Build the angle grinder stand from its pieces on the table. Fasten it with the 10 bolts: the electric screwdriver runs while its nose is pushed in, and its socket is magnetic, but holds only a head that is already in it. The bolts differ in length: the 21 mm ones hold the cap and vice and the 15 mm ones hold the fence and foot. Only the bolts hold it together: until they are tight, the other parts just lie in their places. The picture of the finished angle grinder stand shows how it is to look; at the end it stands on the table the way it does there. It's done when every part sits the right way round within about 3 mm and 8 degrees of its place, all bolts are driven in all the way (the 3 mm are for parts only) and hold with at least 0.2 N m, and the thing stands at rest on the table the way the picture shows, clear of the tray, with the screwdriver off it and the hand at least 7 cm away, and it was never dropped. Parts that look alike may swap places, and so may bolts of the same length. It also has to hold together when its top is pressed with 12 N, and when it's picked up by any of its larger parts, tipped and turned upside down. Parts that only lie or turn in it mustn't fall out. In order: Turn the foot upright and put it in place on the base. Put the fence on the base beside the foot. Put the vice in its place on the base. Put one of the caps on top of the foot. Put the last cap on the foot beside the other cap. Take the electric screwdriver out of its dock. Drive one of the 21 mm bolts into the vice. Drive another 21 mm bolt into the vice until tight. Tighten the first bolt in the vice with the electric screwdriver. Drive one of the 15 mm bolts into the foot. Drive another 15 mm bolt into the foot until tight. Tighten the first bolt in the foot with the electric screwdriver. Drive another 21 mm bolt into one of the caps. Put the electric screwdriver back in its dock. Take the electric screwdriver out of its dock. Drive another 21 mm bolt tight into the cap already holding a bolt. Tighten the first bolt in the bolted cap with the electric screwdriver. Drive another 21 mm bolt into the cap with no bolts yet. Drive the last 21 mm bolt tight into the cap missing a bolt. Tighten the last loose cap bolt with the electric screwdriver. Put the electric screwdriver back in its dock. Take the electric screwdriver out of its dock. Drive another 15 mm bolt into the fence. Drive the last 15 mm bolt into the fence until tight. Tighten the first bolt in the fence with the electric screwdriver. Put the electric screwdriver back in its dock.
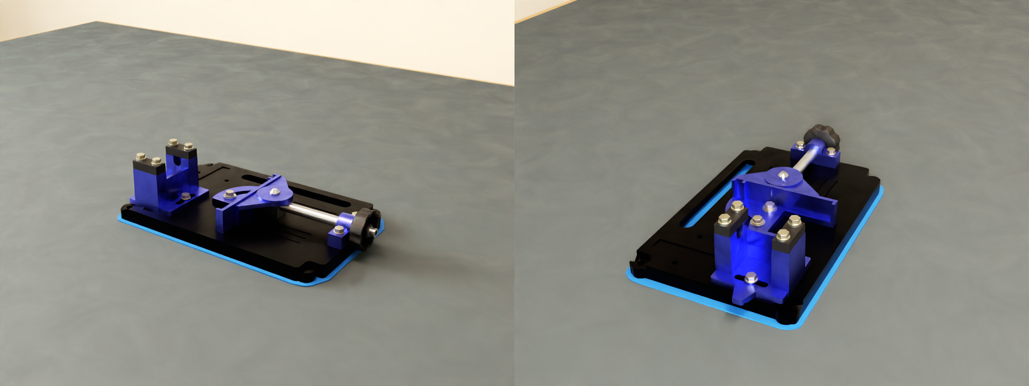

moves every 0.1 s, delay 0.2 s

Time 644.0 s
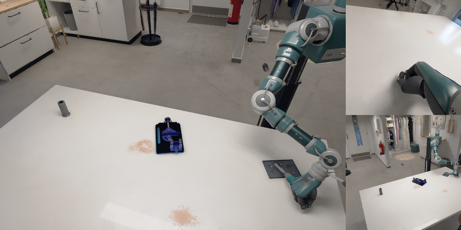C541 R634718360519596478404514475000t535565602i520539566m505536569r491530567l479528566e600650441

R500499503
hold
R499499503t499502498
hold
R500499502
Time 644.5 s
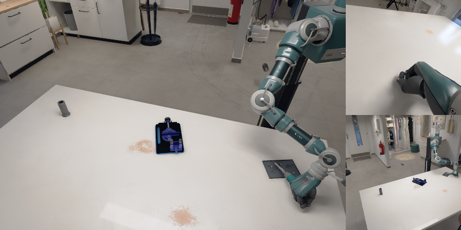C541 R634718361519596479404513475000t535565602i520539566m505536569r491530567l479528566e600650442

R501499502
hold
R501499503
R500498503
R500498503t500501500
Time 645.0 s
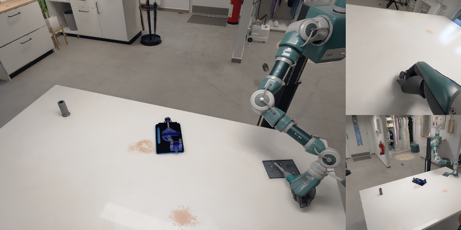C541 R634719361519596479404514475000t534566601i520539566m505536569r491530567l479528566e600650442

Rl499513481
hold
hold
Rm500505485
hold
